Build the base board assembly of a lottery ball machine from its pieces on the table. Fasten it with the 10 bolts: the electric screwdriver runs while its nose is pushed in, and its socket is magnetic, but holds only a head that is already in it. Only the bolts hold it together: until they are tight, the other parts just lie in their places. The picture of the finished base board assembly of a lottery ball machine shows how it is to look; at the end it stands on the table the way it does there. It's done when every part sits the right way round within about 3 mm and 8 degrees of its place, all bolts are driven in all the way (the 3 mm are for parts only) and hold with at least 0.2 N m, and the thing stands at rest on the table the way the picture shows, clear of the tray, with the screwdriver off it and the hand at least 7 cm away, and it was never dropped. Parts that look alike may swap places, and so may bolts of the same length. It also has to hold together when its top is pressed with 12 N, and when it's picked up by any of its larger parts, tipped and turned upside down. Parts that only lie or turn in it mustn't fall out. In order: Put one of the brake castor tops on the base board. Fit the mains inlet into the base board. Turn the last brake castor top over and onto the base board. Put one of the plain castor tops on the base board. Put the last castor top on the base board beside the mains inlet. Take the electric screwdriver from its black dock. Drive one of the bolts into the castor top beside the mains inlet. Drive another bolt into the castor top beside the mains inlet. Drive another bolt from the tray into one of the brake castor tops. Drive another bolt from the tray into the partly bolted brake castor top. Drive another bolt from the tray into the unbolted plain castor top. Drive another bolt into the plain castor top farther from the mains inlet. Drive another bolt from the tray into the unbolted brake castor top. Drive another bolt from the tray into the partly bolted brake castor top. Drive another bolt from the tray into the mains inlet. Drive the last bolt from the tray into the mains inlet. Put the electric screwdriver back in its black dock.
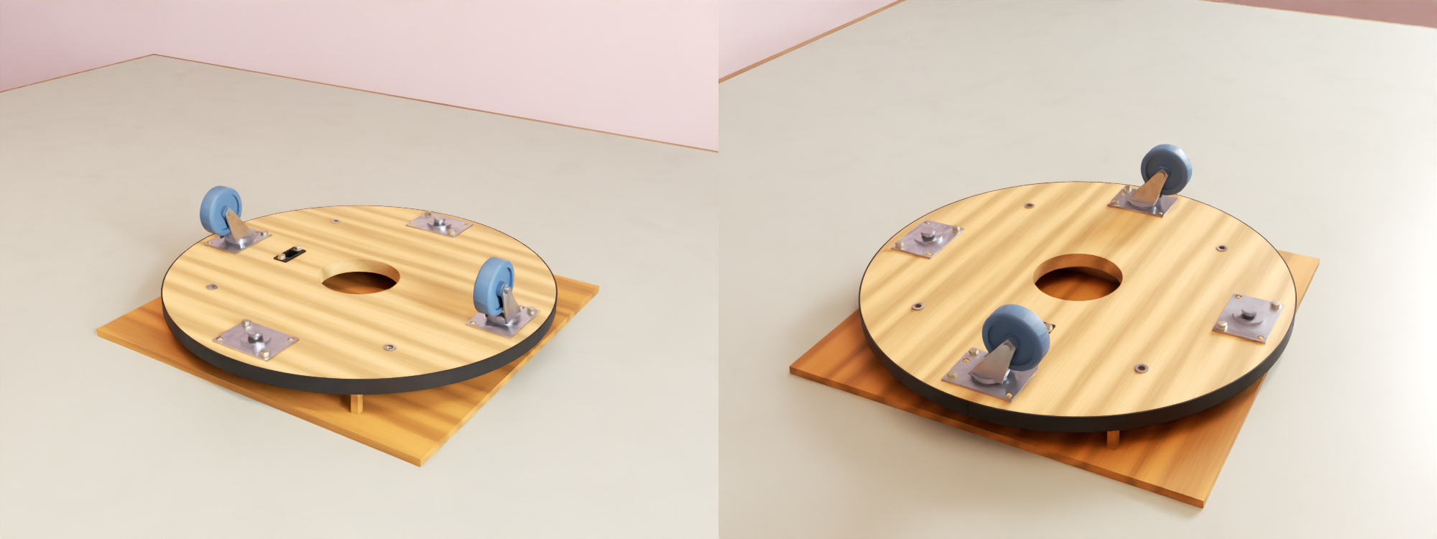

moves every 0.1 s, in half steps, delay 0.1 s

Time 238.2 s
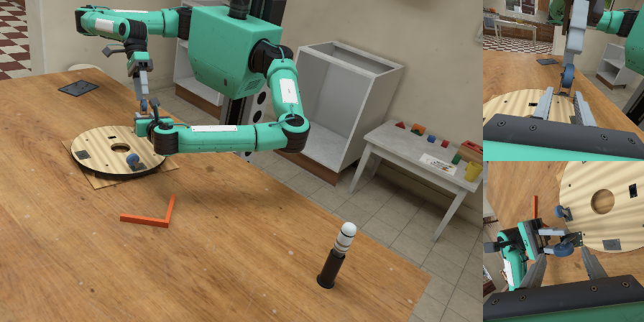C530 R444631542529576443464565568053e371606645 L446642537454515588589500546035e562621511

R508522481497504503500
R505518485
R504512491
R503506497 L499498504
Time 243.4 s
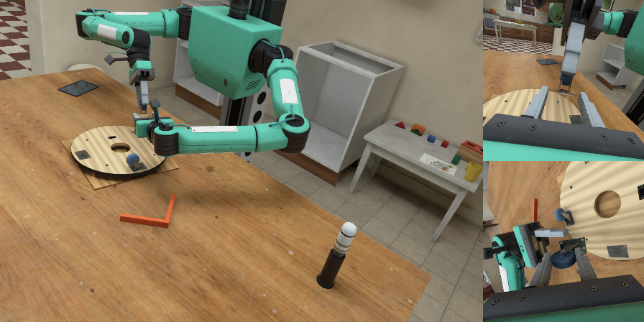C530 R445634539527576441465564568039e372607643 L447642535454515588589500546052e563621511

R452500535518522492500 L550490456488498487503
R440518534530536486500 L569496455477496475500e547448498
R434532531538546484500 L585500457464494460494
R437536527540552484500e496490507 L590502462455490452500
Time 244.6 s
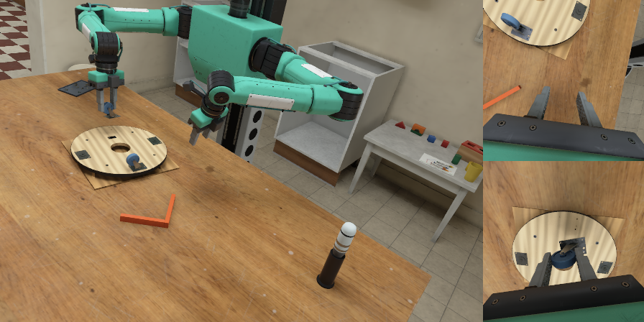C530 R411654555506599490562505578039e370604646 L496642511486596526561488578046e595591517

R479548512513528505500 L560494486471488482500
R490536508 L541496492482494488500
R497522503 L525496497489496494500
R500510502500500502500 L512496501
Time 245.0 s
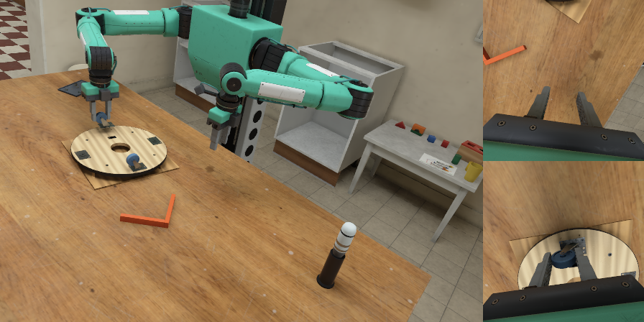C530 R406664558501600500578499563039e371608644 L509642507498600502552499586046e602591521

hold
hold
hold
hold
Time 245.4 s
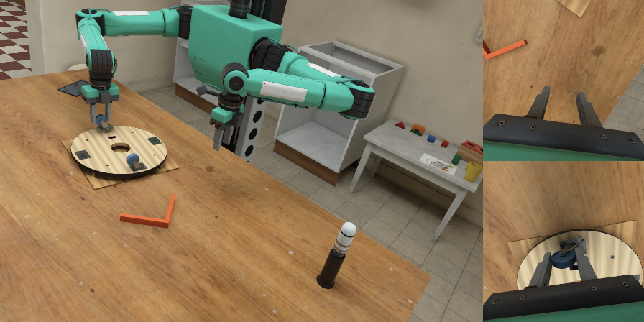C530 R406666557500600500578500563039e371608644 L511641506499600500551500586046e603591521

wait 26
R499500504
R497508503
R495514505
R495514503
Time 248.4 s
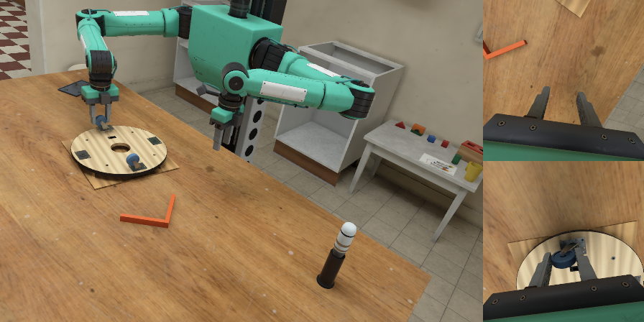C530 R406668558500600500578500563039e371609645 L511641506499600501551500586046e603591521

R500508502
R500504502
hold
hold
hold
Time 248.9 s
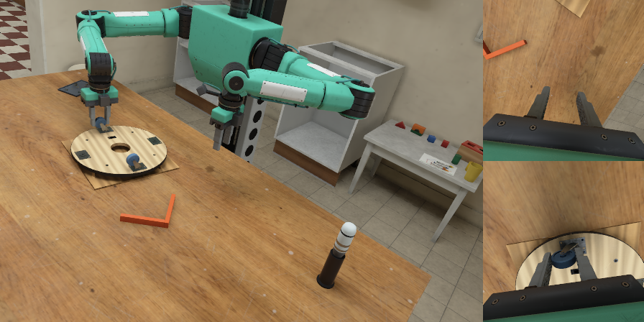C530 R405669558501600500578500563039e371610645 L511641506499600501551500586046e603591521

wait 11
R500500502
R502500502500500500516
hold
hold
hold
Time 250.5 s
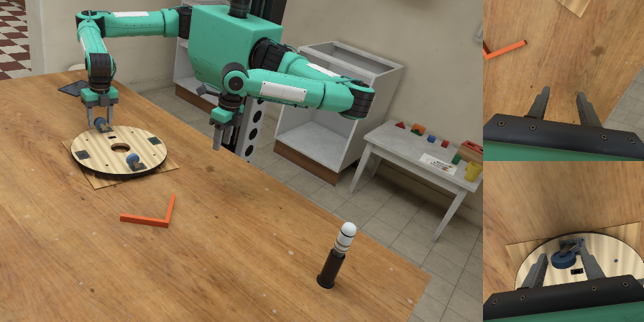C530 R406669558501600500578499563055e371610644 L511641506499600501551500586046e603591521

hold
hold
hold
hold
hold
hold
hold
hold
hold
hold
hold
R500498502
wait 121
R499494504 L504498499
R499480504 L515496489
R498464508 L527492477
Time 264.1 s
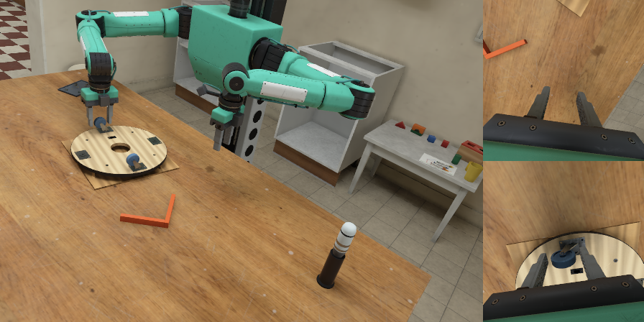C530 R405668558501600500578499563055e371610644 L511641506499600501551500586046e603591521

R490452520 L543488462
R475452540500500500497 L556484449500498500503
R460462561500502500507 L566480439500496500500
R453478578500504500490 L572478432498494500500
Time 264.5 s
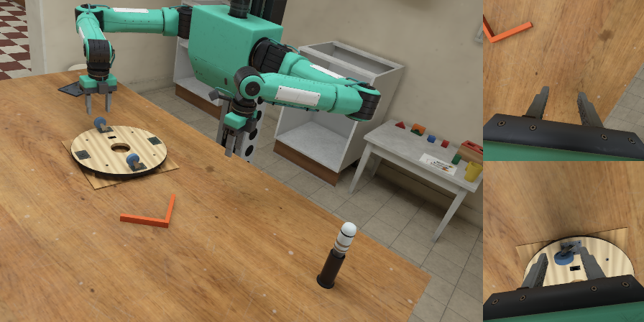C530 R402659563500600500578500563052e369605649 L522639496499600501550500587049e609593525

R445490586500504500495 L575480428
R442496590500502500492 L575482426500496498505
R442502590500502498500 L575482426500494498500
R444506590502504498490 L575482426498494500500
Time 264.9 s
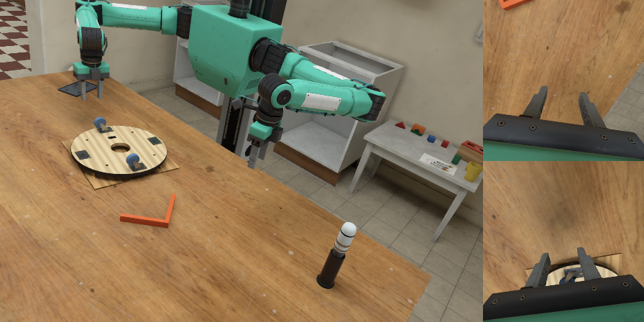C530 R390657582500600499579500561047e362604669 L538635479499600501547499588054e615594529

R444508588502506500500 L575480428498494500500e503492503
R444508588500504500484 L573480428498494500505
R444508588500504500500 L571482427498494500500
R444512588500504500489 L571486427498494498500
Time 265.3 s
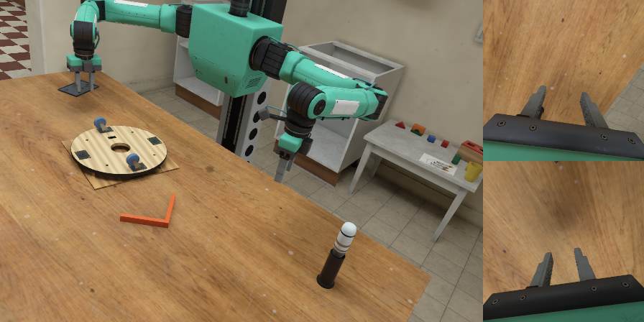C530 R378659601501600499581500558031e360604690 L554632463499600501543500590059e617594530

R445512586500504500500 L571484427498494498500
R445514586502504500494 L573482428498494498505
R445516584502504500500 L575482428498496500500
R445518584500504500496 L574484430498496500500e462480478
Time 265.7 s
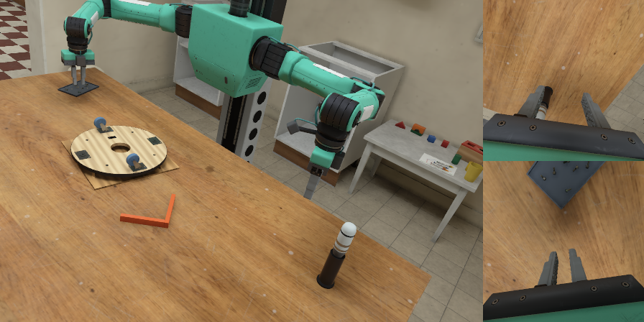C530 R366662620500600500583500556020e362604711 L570628446499600501539500592064e614593528

R445518584500504500500e523496574 L572488430
R448520583500504500496 L568484433497496497500e440478467
R452526582500504500500e524490560 L558492439498496498500
R457536575 L545502452498498498505
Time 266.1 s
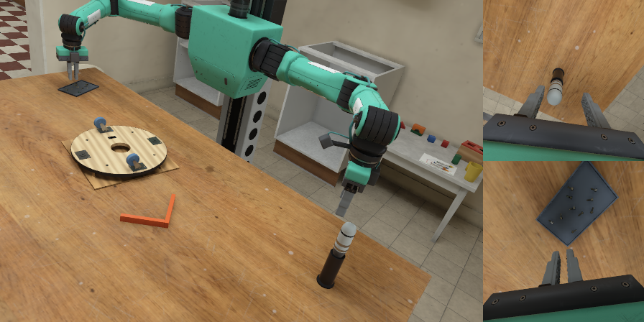C530 R354667638500600499585500553012e368605728 L586627431499600501536500593064e604588522

R463534560500502500500 L522506472
R476540544 L510514492498500498497
R489532524 L502506498
R498522508500500500503 L500500500
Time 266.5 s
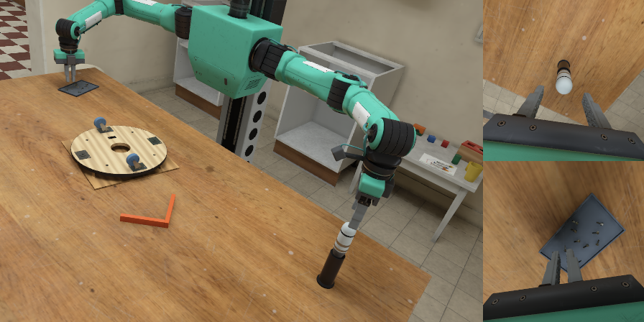C530 R347675649501600500585500552012e372604737 L591628425500600500536500593066e595587518

R502512502
R502502500500500500495
hold
hold
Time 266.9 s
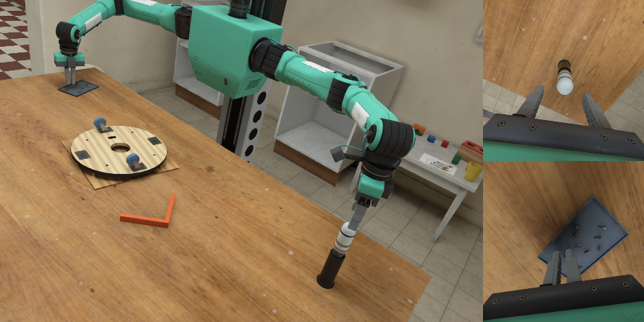C530 R347677649501600500585499552009e372604738 L590629425500600500536500593066e595587517

hold
R500500502
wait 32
L502498502500500502496
R502504502500502502500 L501506504
R503512505500506502503 L503516505500500500492
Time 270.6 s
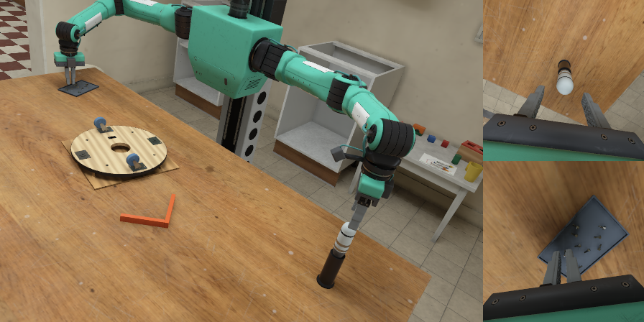C530 R347677649501600500585499552009e372605738 L590629425499600500536500593062e595587517

R505518505500508500503 L505532505
R503522505500506500496 L505548507498498500496
R502520502500504500500 L503560507
R500514502 L502564502
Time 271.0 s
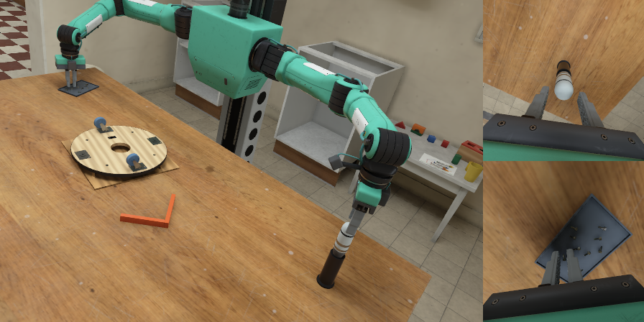C530 R348682650500600500588500548006e372605738 L591638426500600500535500594050e599592519

R498508502 L500560500
L502554502
R500502502 L499540504
L498524502
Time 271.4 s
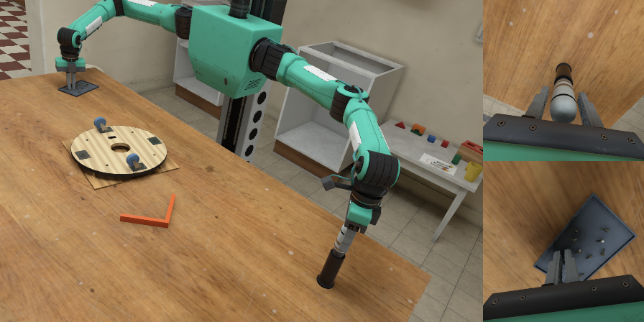C530 R348683650500600500588500547006e372606737 L591650426500600500535500594050e600595519

L498510502
hold
L500498502
L500496502500500500460
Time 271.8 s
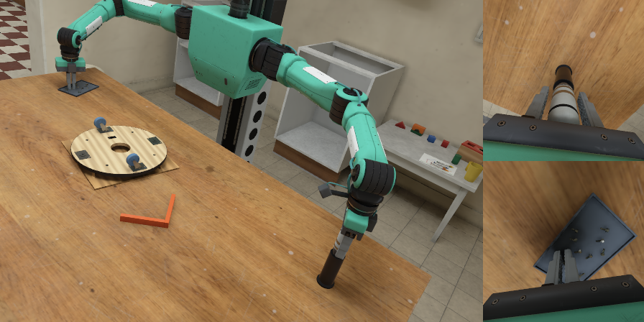C530 R348683650500600500588500547006e372606737 L591654426500600500535501594050e600597519

L500496502500500500460
L499496504500500500465
hold
hold
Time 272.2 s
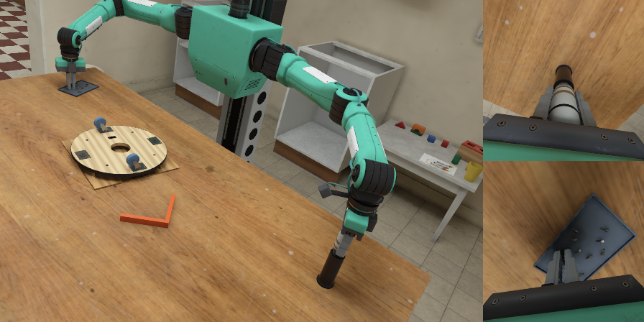C530 R348683650500600500588500547006e372606737 L591654426500600500535500594035e600597519

hold
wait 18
R500502502498500500494 L499490504
L499476504
L499454504
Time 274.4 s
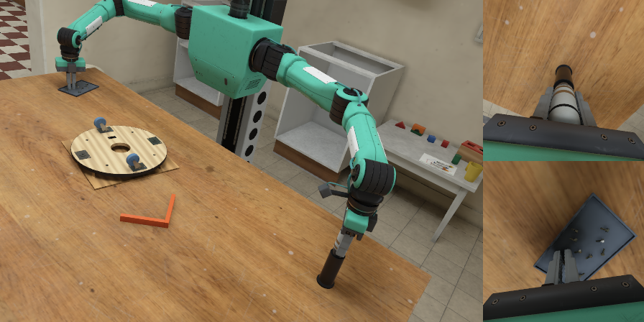C530 R348683650500600500588500547006e372606737 L591653426500600500535500594035e600596519

L499428504
L499410506
L501398506500502500500
L491398514
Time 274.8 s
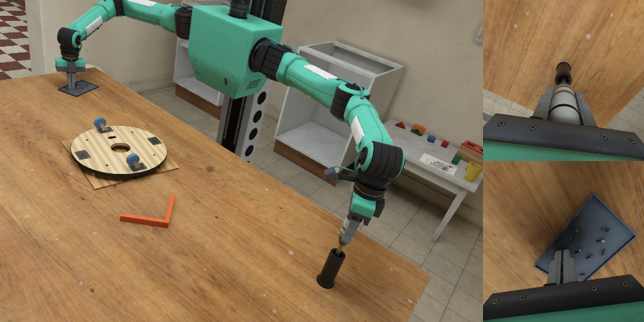C530 R348683650500600499588500547002e372606737 L591637426499600500535500594035e599590519

L467410532502506502500
L446432552503508503500
L432458567505510505500
L424476576505510505500
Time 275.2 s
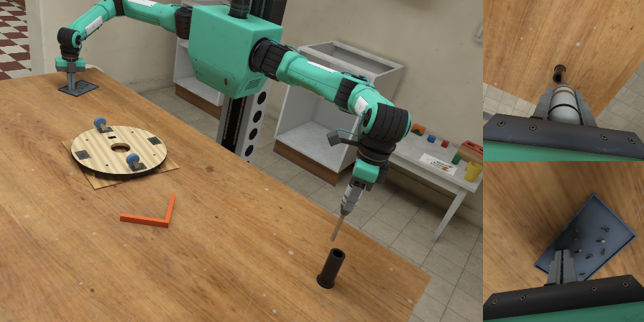C530 R348683650500600499588500547002e372606737 L585622432498600501539500592035e603587521

L420484579505512507500
L418488579505514507500
L418490579507514508500
L419492581507514508500e514502509
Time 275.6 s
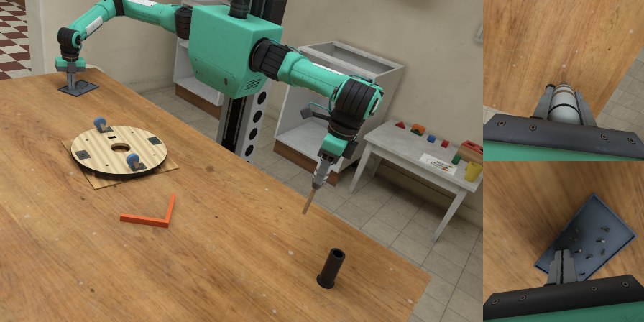C530 R348683650500600499588500547002e372606737 L568618448495600504547499588035e611590526

L419492581506514509500
L419494581506514509500
L419498581506516509500
L420502579504516509500
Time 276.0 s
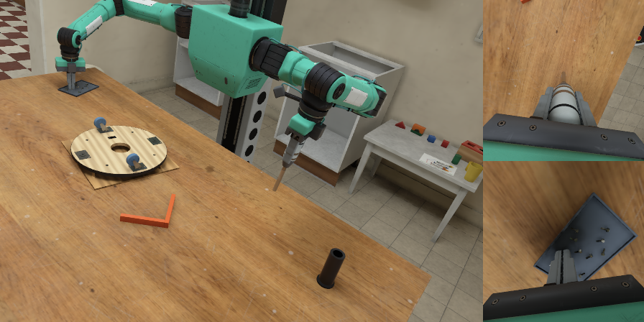C530 R348683650500600499588500547002e372605737 L551617465490599508556499583035e614591528

L420500579504516511500
L420502579506518511500
L418502579506518511500e488492491
L417504580506516511500
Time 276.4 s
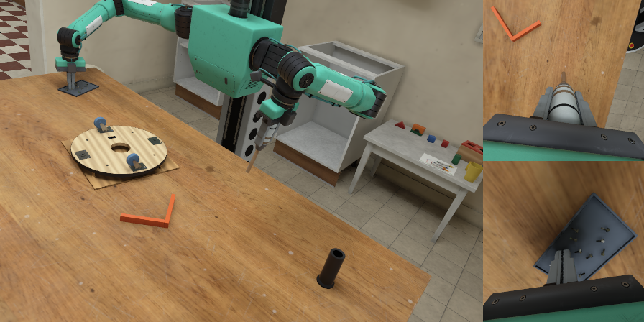C530 R348683650500600499588500547002e372605737 L534618482484598513566501575035e614592528

L417504582506516511500
L417506580504518511500
L417504580504518511500e471490484
Re498506498 L417504582503516513500
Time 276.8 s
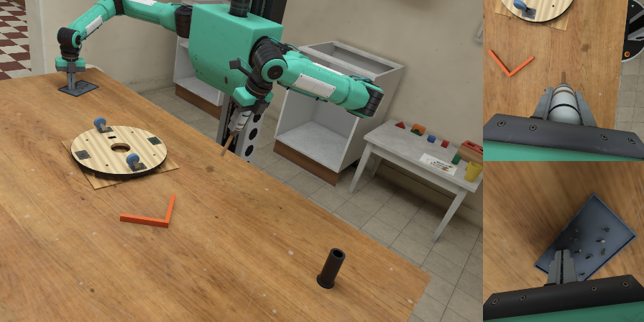C530 R348683650500600499588500547002e372604737 L516619499479596518575504566035e610591525

L419502581503516513500
L420504579503516513500
L422506577503516513500
L420506579503516513500
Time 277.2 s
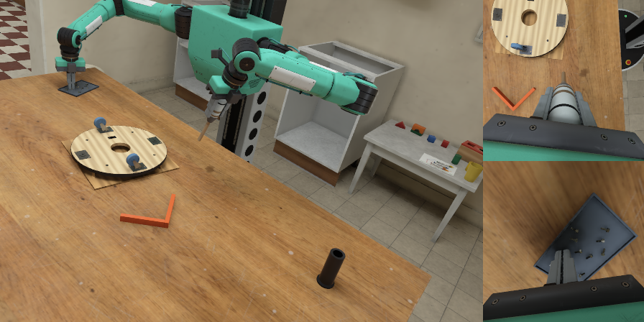C530 R348683650500600499588500547002e372605737 L499621516473594522582510557035e603588522

L419506581504516511500
L419506581502514511500
L419504581501514513500e432488475
L420506579501514513500
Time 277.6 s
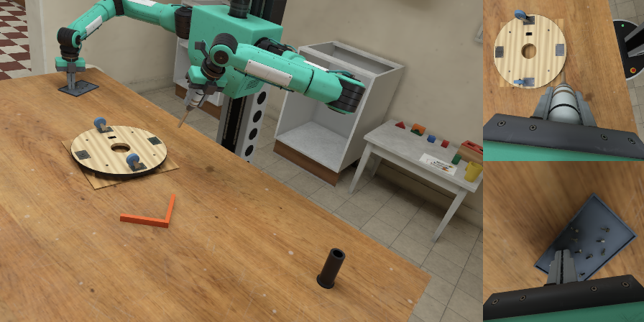C530 R348683650500600499588500547002e372605737 L482622533469591527587516547035e591586516

L420506579501512513500
L418508579502512511500e414490482
L418508577502510511500
L420510577502510511500
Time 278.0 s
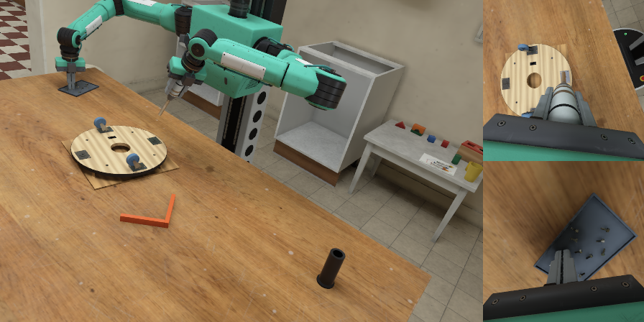C530 R348683650500600499588500547002e372605737 L464624549465589530590523538035e574584512

L422510577502510509500e406494492
L427512574502508509500
L437512564501506506500
L453514547501504504500
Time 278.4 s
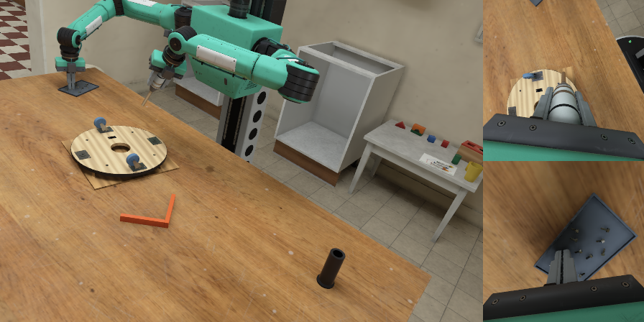C530 R348683650501600499588500547002e372605737 L447627565462586533591528532035e554582510

L471516529501502504500
L486514516
L497506505
hold
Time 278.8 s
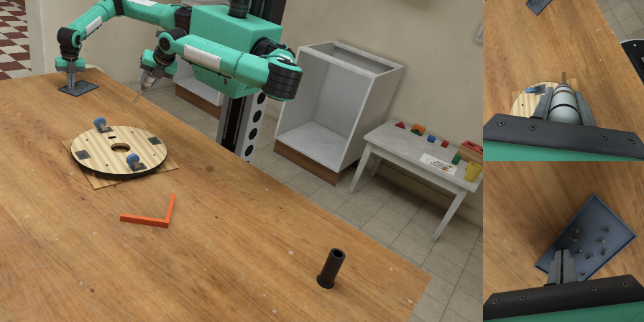C530 R347683650501600499588500547002e372605737 L440631573460585534591530530035e544583510

hold
hold
hold
hold
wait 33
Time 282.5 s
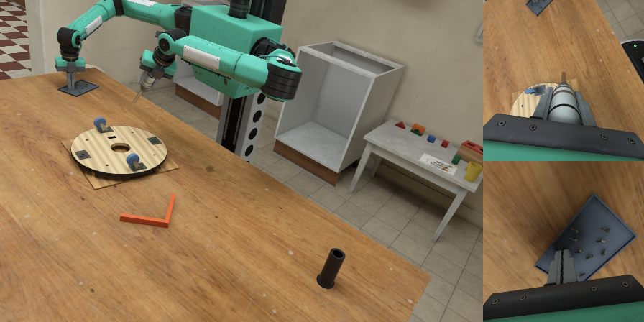C530 R347683650501600499588500547002e372605737 L440631573460585534590530530035e544583510

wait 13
R502494502
R502480500
R514464491498500500500
R534454477497498497500
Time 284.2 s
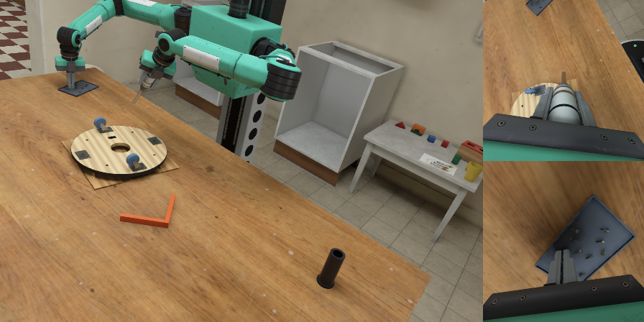C530 R347682650501600499588500547002e372605738 L440631573460585534591530530035e544583510

R554458458493494492500
R572466442490492488500 L504498501
R580474433487490483500
R584478430483488482500
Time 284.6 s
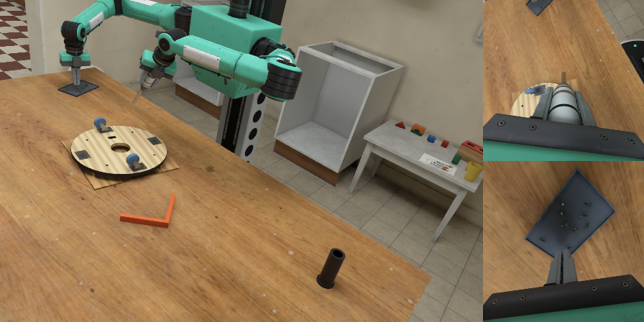C530 R358673641506600495586498551002e371605735 L440631573460585534590530530035e544583510

R586482433479488481500
R588484433478488479500e488504469
R588484433478488479500
R588486431476486478500
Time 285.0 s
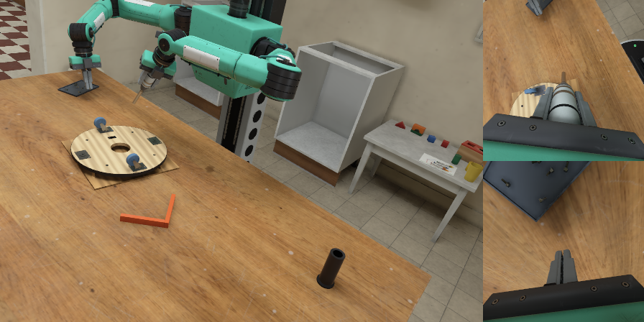C530 R376669626521596482580493559002e368606729 L440631573460585534591530530035e544582510

R588486431474486480500
R586484431474488480500e486514458
R586484431475488482500
R587486429475490482500
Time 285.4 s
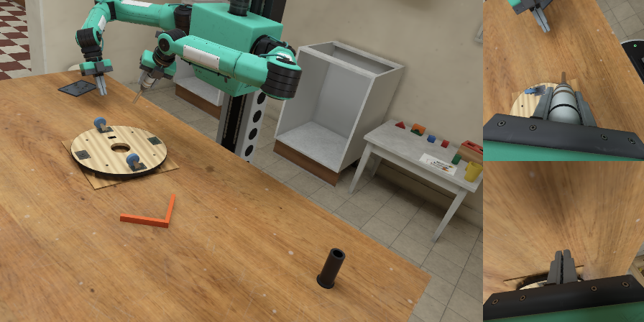C530 R395667611537587468573493568002e365609721 L440631573460585534590530530035e544582510

R584488432477490485500
R583488436478492487500
R576490443482494490500e492520443
R565494453488496491500
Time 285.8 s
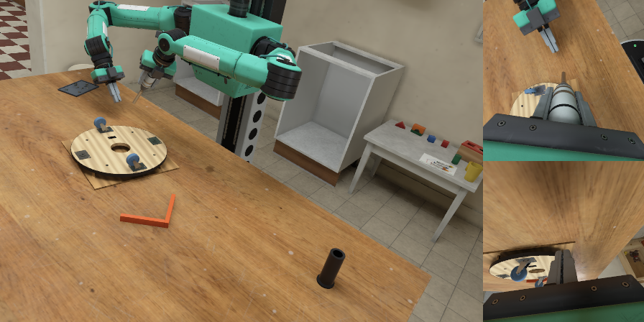C530 R413664596549576458567497574002e363614709 L440631573460585534590530530035e544583510

R546500465491496494500
R529508478495498497500 L502496500
R515508489
hold
